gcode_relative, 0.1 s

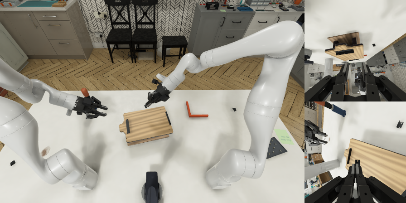R 411 11 963, -19 66 -73, 36 -65 -68, 1. L 370 273 948, 10 -77 -63, 99 5 10, 33. Camera -84 -1 1581, 63 -1 -77, -1 -100 0

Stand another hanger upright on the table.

T1 G91 G1 X-4.4 Y-21.0 Z-5.9 A-3.7 B-1.8 C3.1 S0.0
T2 G91 G1 X-9.5 Y21.5 Z-3.7 A2.0 B-0.5 C-1.6 S32.5
